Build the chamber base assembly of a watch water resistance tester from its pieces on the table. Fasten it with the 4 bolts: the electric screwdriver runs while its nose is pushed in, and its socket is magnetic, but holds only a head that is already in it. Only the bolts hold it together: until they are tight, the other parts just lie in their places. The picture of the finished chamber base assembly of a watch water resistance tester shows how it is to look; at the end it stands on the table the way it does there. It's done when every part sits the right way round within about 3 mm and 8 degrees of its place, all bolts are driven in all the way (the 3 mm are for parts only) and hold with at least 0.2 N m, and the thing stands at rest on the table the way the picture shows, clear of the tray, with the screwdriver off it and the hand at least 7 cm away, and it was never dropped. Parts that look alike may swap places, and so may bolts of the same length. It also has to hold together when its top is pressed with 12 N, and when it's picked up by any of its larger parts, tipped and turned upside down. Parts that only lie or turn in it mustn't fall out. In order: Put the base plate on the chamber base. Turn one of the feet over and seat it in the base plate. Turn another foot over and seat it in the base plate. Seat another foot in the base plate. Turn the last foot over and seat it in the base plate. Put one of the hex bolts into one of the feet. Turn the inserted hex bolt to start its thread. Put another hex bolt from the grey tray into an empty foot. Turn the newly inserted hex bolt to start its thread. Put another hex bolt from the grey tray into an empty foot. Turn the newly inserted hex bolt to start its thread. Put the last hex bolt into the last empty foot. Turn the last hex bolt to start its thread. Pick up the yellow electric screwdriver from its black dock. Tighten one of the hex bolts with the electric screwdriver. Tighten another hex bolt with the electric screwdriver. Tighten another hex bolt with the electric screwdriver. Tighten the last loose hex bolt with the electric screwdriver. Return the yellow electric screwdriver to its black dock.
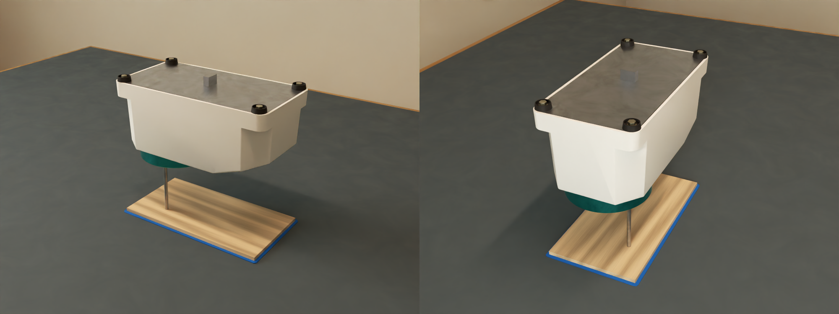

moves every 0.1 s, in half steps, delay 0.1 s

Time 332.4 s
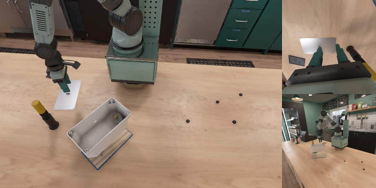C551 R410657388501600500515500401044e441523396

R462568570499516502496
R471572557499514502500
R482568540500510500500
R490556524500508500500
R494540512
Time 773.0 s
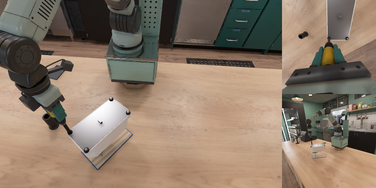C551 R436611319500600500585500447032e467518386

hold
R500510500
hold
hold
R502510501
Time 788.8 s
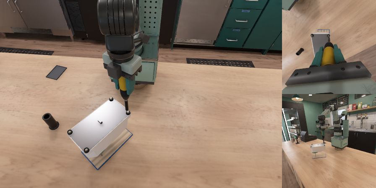C551 R487603337500600500585500447032e486506409

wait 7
R503504504
R504510509
R506514510
R505516507
R503516504
R499512502
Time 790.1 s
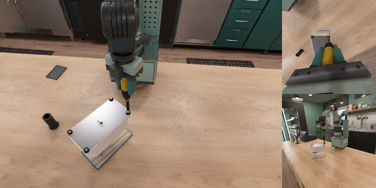C551 R488606339500600500585500447032e486506409

R499506502
hold
hold
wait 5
R498500499
R496500498
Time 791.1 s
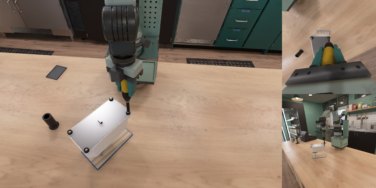C551 R488608339500600500585500447032e486506408

hold
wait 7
R500500500
R500504500
R500508500
R500510500
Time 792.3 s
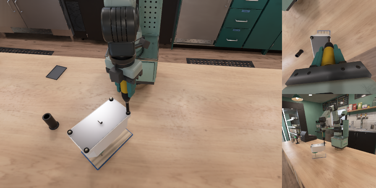C551 R488608339500600500585500447032e486506408

R500510500
hold
R500508500
hold
hold
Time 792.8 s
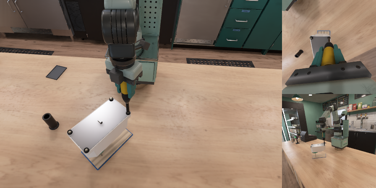C551 R488609339500600500585500447032e486506407

hold
R500506500
R500508500
hold
hold
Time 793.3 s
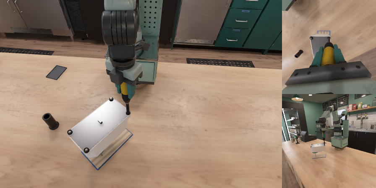C551 R488610339500600500585500447032e486506407

R500508500
hold
hold
R499508502
hold
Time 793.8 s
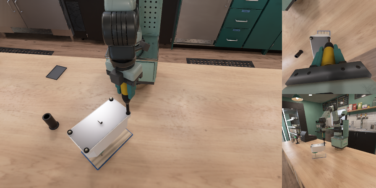C551 R488610339500600500585500447032e486507407

hold
R500508500
hold
R500508500
hold
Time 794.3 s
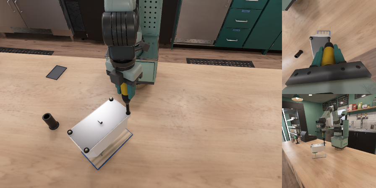C551 R488611339500600500585500447032e486507407

R500508500
hold
R500508500
R500510500
hold
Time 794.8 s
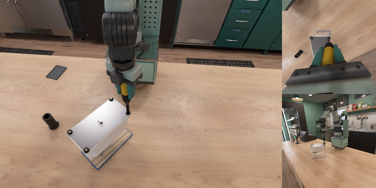C551 R488611339500600500585500447032e486507406

hold
hold
hold
hold
R499508502
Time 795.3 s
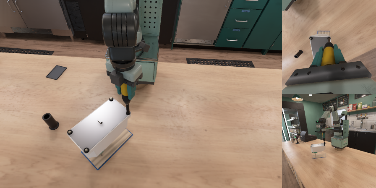C551 R488611339500600500585500447032e486507406

hold
R500510500
R500508500
hold
R500508500
